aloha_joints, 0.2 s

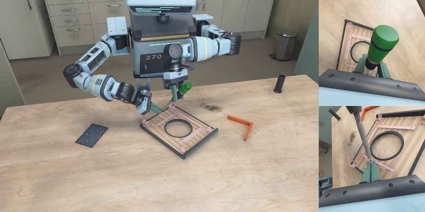R joints 98 49 -75 107 108 -53 157, 495 -91 92, 0 76 -65, 92 -25 -29, 2. L joints 131 10 -88 91 -105 93 -65, 560 -12 208, 41 5 -91, 52 -83 20, 31. Torso joints 345. Base. Camera 1480 -264 876, -79 14 -60, 18 98 -1
[2.283, 0.167, -1.529, 1.595, -1.835, 1.616, -1.130, 0.28, 1.705, 0.857, -1.306, 1.862, 1.877, -0.921, 2.740, 0.01, 0.345, 0.000, 0.000, 0.000]

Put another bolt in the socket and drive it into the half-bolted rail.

[2.278, 0.164, -1.532, 1.597, -1.839, 1.614, -1.122, 0.00, 1.706, 0.857, -1.305, 1.863, 1.878, -0.922, 2.741, 0.00, 0.345, 0.000, 0.000, 0.000]
